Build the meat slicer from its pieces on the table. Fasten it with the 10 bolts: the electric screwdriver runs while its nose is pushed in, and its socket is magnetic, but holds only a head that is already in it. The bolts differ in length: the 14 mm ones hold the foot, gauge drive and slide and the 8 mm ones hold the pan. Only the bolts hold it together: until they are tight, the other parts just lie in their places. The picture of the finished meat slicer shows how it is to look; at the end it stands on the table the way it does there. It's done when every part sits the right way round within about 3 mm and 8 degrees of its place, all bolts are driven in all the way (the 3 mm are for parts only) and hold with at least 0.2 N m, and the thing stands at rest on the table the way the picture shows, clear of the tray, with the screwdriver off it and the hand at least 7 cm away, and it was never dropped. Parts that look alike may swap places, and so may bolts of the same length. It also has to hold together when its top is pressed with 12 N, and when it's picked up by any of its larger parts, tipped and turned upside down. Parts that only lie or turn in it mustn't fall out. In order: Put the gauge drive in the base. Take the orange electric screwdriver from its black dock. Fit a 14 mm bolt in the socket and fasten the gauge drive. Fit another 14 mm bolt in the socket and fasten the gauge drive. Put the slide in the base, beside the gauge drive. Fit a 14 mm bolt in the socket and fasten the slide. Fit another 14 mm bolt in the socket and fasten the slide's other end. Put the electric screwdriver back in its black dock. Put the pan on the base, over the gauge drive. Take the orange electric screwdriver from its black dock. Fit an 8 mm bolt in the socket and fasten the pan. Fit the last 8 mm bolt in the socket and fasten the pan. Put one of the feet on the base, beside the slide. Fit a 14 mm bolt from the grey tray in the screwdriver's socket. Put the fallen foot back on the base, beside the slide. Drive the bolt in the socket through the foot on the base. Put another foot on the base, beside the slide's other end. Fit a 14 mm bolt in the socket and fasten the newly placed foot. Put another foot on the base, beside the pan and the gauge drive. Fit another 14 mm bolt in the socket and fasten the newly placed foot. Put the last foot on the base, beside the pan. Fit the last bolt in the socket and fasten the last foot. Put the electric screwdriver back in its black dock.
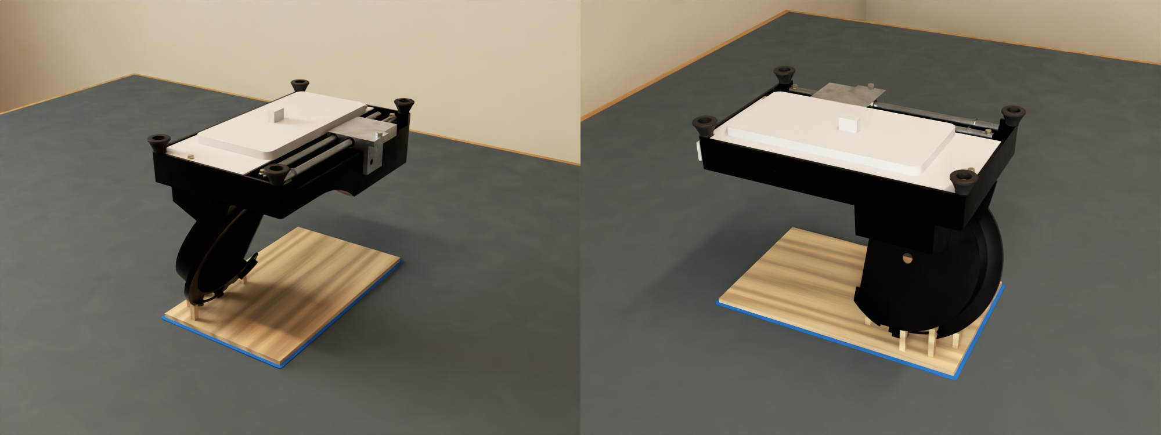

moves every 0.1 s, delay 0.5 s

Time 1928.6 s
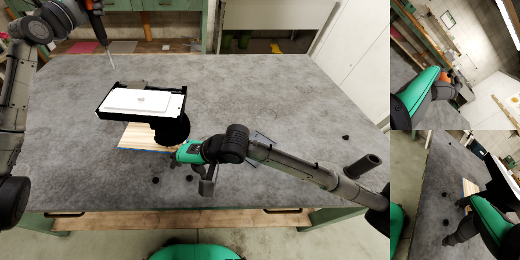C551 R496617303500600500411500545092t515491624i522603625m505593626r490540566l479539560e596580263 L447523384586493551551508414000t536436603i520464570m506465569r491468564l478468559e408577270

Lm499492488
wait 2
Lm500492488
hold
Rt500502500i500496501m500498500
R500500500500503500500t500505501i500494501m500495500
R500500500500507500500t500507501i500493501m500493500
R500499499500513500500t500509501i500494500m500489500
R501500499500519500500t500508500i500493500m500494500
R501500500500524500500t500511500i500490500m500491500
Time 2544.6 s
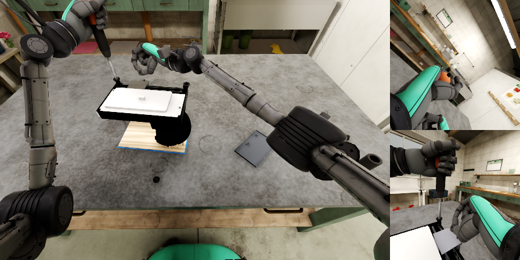C551 R451573375423564500456448573000t518542606i519553607m506545565r490543558l478541552e550561292 L448530380588491546547511412000t536437603i520464570m505465569r490468564l478468559e424588268

hold
hold
Ll500493490
hold
Lr501488490
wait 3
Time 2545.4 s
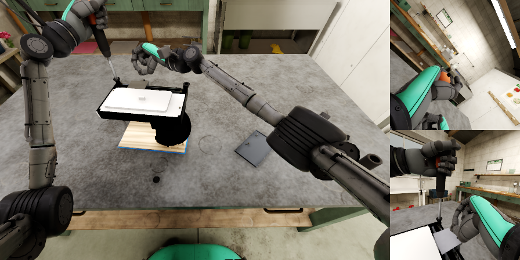C551 R451573375423564500456448573000t518542606i519553607m506545565r490543558l478541552e550561292 L448530380588491546547511412000t536437603i520464570m506465569r491468564l478468559e424588268

hold
hold
Lm500491490
hold
hold
Ll501492491
hold
Lr500488490
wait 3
L500500500
L500498500
L500497499
hold
Lm500490491
L501497499l499490490
hold
Li502491486
L500499499
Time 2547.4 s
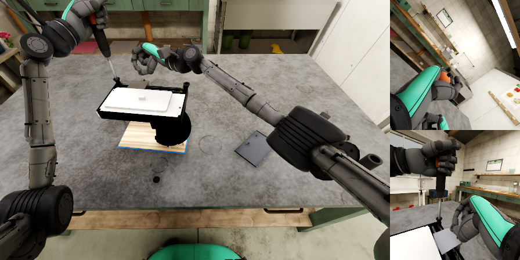C551 R451573375423564500456448573000t518542606i519553607m506545565r490543558l478541552e550561292 L448529380588491546547511412000t536437603i520464570m506465569r491468564l478468559e424587268

L500500499
L500501500
L500501500
L501501499
hold
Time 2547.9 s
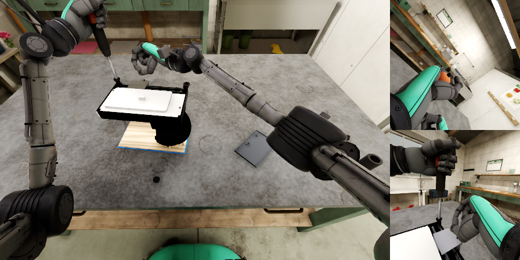C551 R451573375423564500456448573000t518542606i519553607m506545565r490543558l478541552e550561292 L448529380588491546547511412000t536437603i520464570m506465569r491468564l478468559e424587268

hold
hold
hold
Ll499491490
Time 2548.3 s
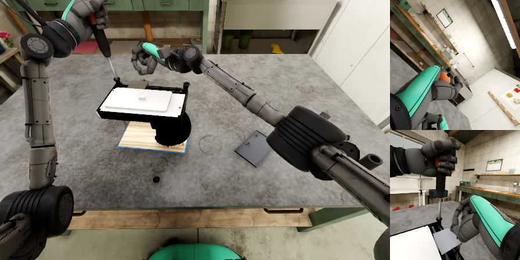C551 R451573375423564500456448573000t518542606i519553607m506545565r490543558l478541552e550561292 L448529380588491546547511412000t536437603i520464570m506465569r491468564l478468559e424588268

Ll500491490
L499500500m499491491
Lr499488491
hold
L500500500
hold
hold
Lr500488490
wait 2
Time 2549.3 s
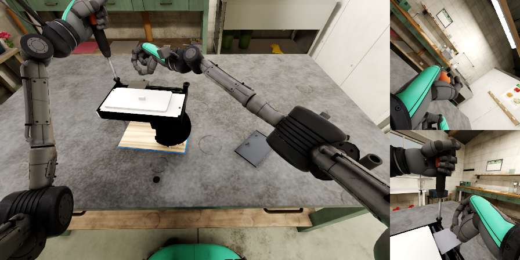C551 R451573375423564500456448573000t518542606i519553607m506545565r490543558l478541552e550561292 L448530380588491546547511412000t536437603i520464570m505465569r490468564l478468559e424588268

Lm500491490
hold
hold
hold
Li501490486r501488490
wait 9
Lm500490491
hold
hold
L500498500r500488490
L500497500
hold
hold
L500498498
L500500498
L500501499
L500501499
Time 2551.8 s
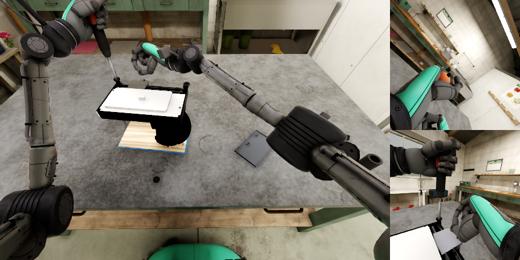C551 R451573375423564500456448573000t518542606i519553607m506545565r490543558l478541552e550561292 L448529380588492546547511412000t536437603i520464570m505465569r491468564l478468559e424587268

hold
L500500500
hold
hold
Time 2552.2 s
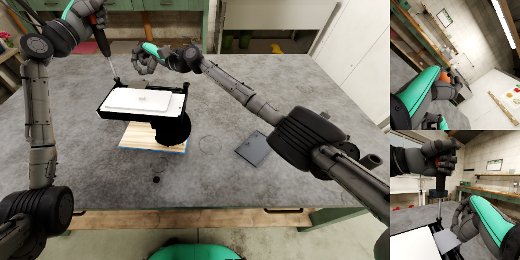C551 R451573375423564500456448573000t518542606i519553607m506545565r490543558l478541552e550561292 L448530380588491546547511412000t536437603i520464570m505465569r491468564l478468559e424588268

hold
Lm500491490
hold
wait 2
Li502491486
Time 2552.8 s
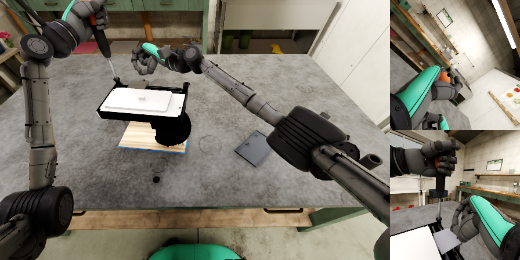C551 R451573375423564500456448573000t518542606i519553607m506545565r490543558l478541552e550561292 L448530380588491546547511412000t536437603i520464570m505465569r491468564l478468559e424588268

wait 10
Lm500490491
hold
Lr499488490
Ll499491490
hold
hold
hold
Ll500491490
L500502500
L500503500r500488490
L500504500
hold
L499504500
hold
L499504500
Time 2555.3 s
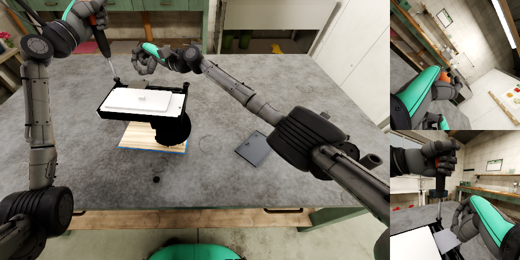C551 R451573375423564500456448573000t518542606i519553607m506545565r490543558l478541552e550561292 L448530380588491546547511412000t536437603i520464570m506465569r490468564l478468559e424588268

hold
L499504501i501491485r501488490
hold
L499505501
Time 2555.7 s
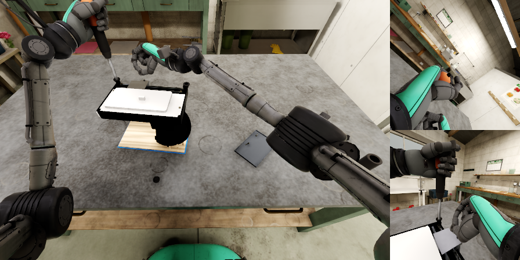C551 R451573375423564500456447573000t518542606i519553607m506545565r490543558l478541552e550561293 L448530380588492546547511412000t536437603i520464570m506465569r491468564l478468559e424588267

hold
hold
Lm499491490l500491490
hold
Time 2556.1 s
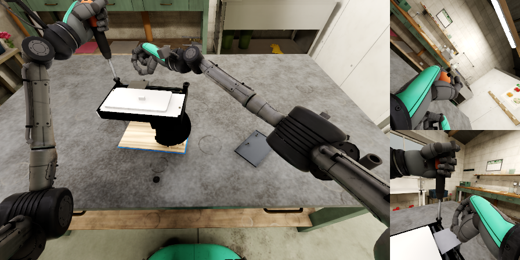C551 R451573375423564500456447573000t518542606i519553607m506545565r490543558l478541552e550561293 L448531380588492546547511412000t536437603i520464570m506465569r491468564l478468559e424588267

L499505500
hold
hold
hold
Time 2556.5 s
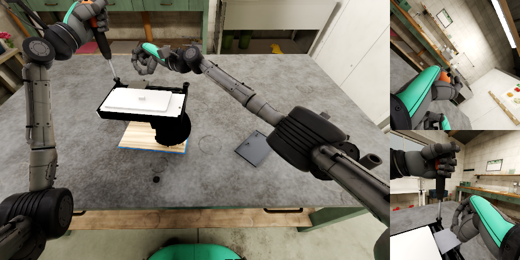C551 R451573375423564500456447573000t518542606i519553607m506545565r490543558l478541552e550561293 L448531380588492546547511412000t536437603i520464570m506465569r491468564l478468559e424588267

L499505501i501490486r500488490
hold
hold
L499505501
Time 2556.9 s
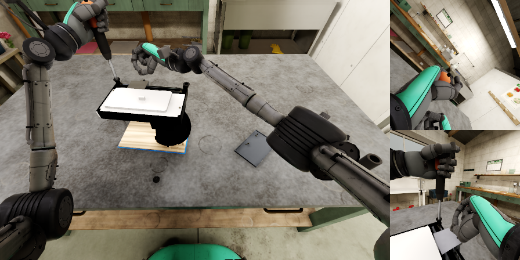C551 R451573375423564500456447573000t518542606i519553607m506545565r490543558l478541552e550561293 L448531379588492546547512412000t536437603i520464569m505465569r491468564l478468559e424588267

hold
L499506501
hold
Lm500490491
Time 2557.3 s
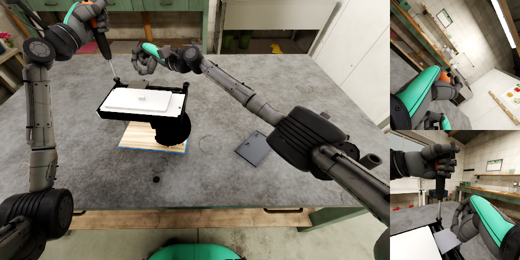C551 R451573375423564500456447573000t518542606i519553607m506545565r490543558l478541552e550561293 L448531379588492546547512412000t536437603i520464570m505465569r491468564l478468559e424588267

L499505501
hold
L499505501
hold
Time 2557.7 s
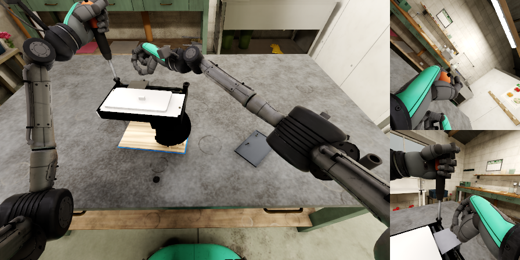C551 R451573375423564500456447573000t518542606i519553607m506545565r490543558l478541552e550561293 L448531380588492546547512412000t536437603i520464570m505465569r491468564l478468559e424588267

hold
L499505501
L499506501r499488491
Li502491486
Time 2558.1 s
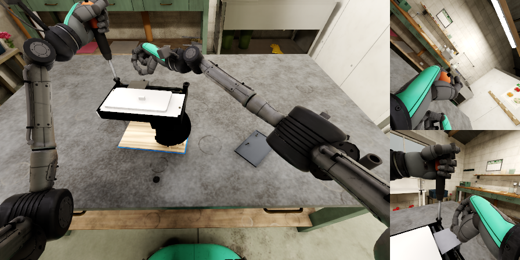C551 R451573375423564500456447573000t518542606i519553607m506545565r490543558l478541552e550561293 L448532380588492546547512412000t536437603i520464570m505465569r491468564l478468559e424588267

hold
L499505501r500488490
hold
L499505501
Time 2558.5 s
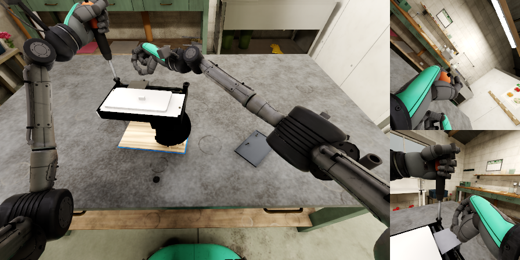C551 R451573375423564500456447573000t518542606i519553607m506545565r490543558l478541552e550561293 L448532380588492546547512412000t536437603i520464570m505465569r491468564l478468559e424589267

hold
hold
hold
L499505501
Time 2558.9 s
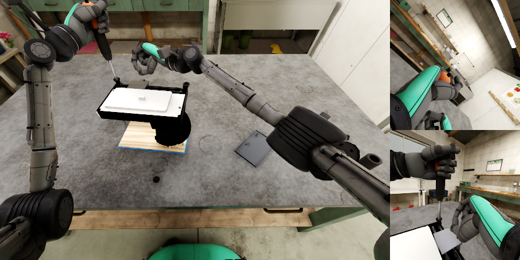C551 R451573375423564500456447573000t518542606i519553607m506545565r490543558l478541552e550561293 L448532380588492546547512412000t536437603i520464570m505465569r491468564l478468559e424589267

hold
L499506501m500491490
hold
hold
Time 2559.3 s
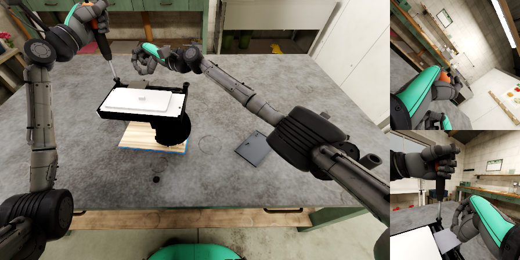C551 R451573375423564500456447573000t518542606i519553607m506545565r490543558l478541552e550561293 L448532380588492546547512412000t536437603i520464570m505465569r491468564l478468559e424589267

L499505501
hold
Li501490486
Le493500496
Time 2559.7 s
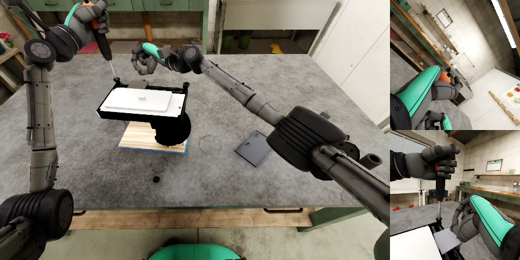C551 R451573375423564500456447573000t518542606i519553607m506545565r490543558l478541552e550561293 L448532380588492546547511412000t536437603i520464570m505465569r491468564l478468559e424589267

hold
hold
hold
hold
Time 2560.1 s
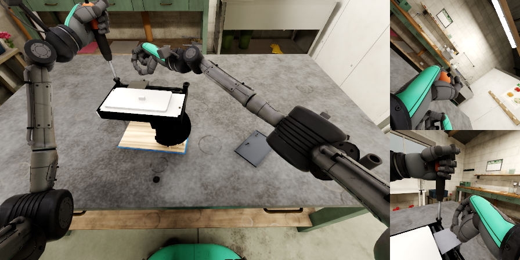C551 R451573375423564500456447573000t518542606i519553607m506545565r490543558l478541552e550561293 L448532380588492546547511413000t536437603i520464570m506465569r491468564l478468559e424589267

L500506501
hold
Lr501488490
L499505501
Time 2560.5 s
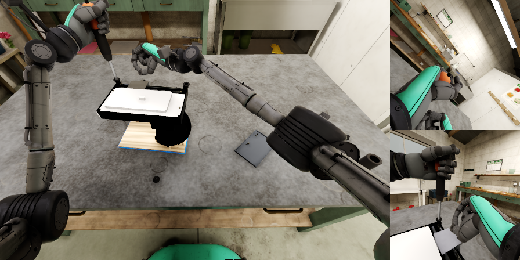C551 R451573375423564500456447573000t518542606i519553607m506545565r490543558l478541552e550561293 L448532380588492546547512413000t536437603i520464570m506465569r491468564l478468559e422588266

hold
L499506501r500488490
hold
L499505501
hold
L499506501
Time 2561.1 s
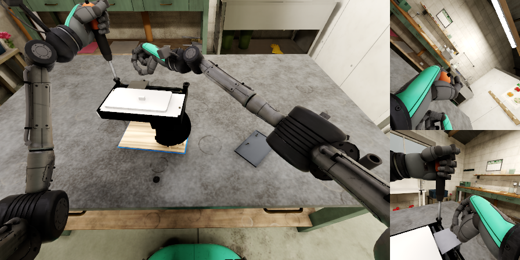C551 R451573375423564500456447573000t518542606i519553607m506545565r490543558l478541552e550561293 L448532380588492546547512412000t536437603i520464570m506465569r491468564l478468559e422588266

Lm499491491
L499505501
Ll500491489
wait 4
Lm500491491
hold
hold
hold
Ll500491490
hold
hold
hold
L499503501r499488489
L499500501
L499495501
L499489501r500488490
L499480501i502491485
L500474498l500491490
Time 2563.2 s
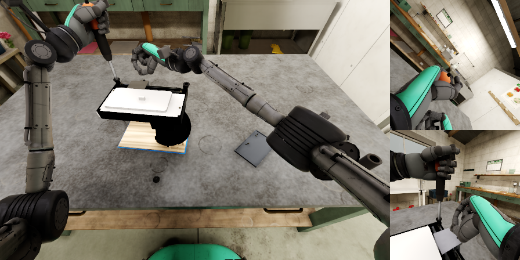C551 R451573375423564500456447573000t518542606i519553607m506545565r490543558l478541552e550561293 L448532380588492546547512412000t536437603i520464570m505465569r491468564l478468559e422588266

L501482497l500492490
L501489498
hold
L500498500
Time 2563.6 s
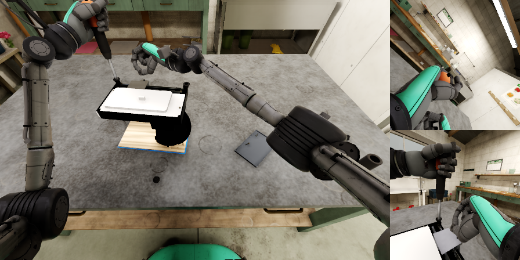C551 R451573375423564500456448573000t518542606i519553607m506545565r490543558l478541552e550561292 L448531380588491546547510412000t536437603i520464570m505465569r490468563l478468559e422587267

hold
hold
hold
hold
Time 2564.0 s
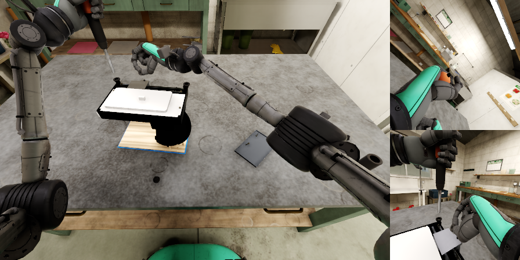C551 R451573375423564500456448573000t518542606i519553607m506545565r490543558l478541552e550561292 L448523380588491546547511412000t536437603i520464569m505465569r490468563l478468559e422585270

hold
Li502490486l501492491
hold
hold
Lr501488490
Ll500492491
hold
hold
Li501490486
hold
Lr500488491
Lm501491491
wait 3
Lm500491491
hold
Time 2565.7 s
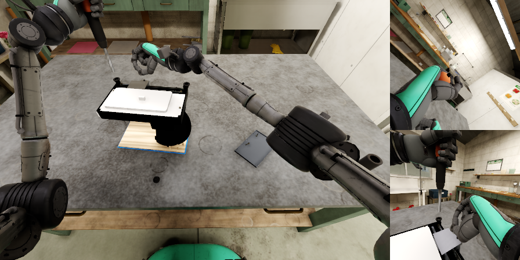C551 R451573375423564500456448573000t518542606i519553607m506545565r490543558l478541552e550561292 L448523380588491546547511412000t536437603i520464570m505465569r491468564l478468559e422584270

hold
Lr500488490
Lm499491491
hold
hold
hold
hold
hold
hold
hold
hold
hold
hold
hold
hold
Lm500491491
hold
hold
Li502490486
hold
hold
hold
hold
hold
hold
hold
hold
hold
hold
hold
hold
hold
hold
Lm501491491
hold
hold
hold
Lm500491491
hold
hold
Lm499491491
hold
hold
hold
hold
hold
hold
hold
hold
hold
hold
hold
Li501490486
hold
hold
Lm500491491
hold
hold
hold
hold
hold
hold
hold
hold
hold
hold
hold
hold
hold
hold
hold
hold
Li502490486
hold
hold
hold
hold
hold
hold
Lm501491491
hold
hold
Ll501492491
hold
Lm500491491
hold
Lm499491491
Ll500493491
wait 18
Ll501492491
hold
hold
Li501490486
hold
hold
hold
Ll499490490
hold
hold
hold
Lm500491490
hold
hold
hold
hold
hold
hold
hold
Lm501490491
hold
hold
hold
Li502491486m500491491
hold
hold
hold
Lm499491491
hold
hold
hold
hold
hold
hold
hold
hold
hold
hold
hold
Lm500491491
hold
hold
hold
hold
hold
hold
hold
hold
hold
hold
hold
hold
hold
hold
Li501490486
Lm501491491
hold
hold
B499503500
B497509500
Lm500491491 B494517500
B492524500
B489530500
Lm499491491 B487536500
B486541500
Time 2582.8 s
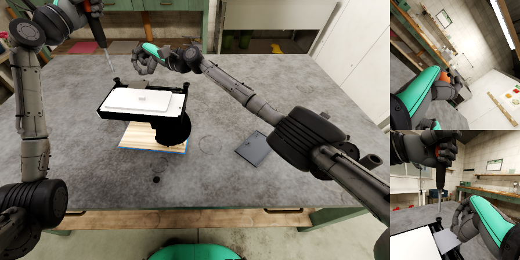C551 R451573375423564500456448573000t518542606i519553607m506545565r490543558l478541552e550561292 L448523380588491546547511412000t536437603i520464570m506465569r491468564l478468559e421584270

B485545500
B483548500
L499499499 B482550500
B483549500
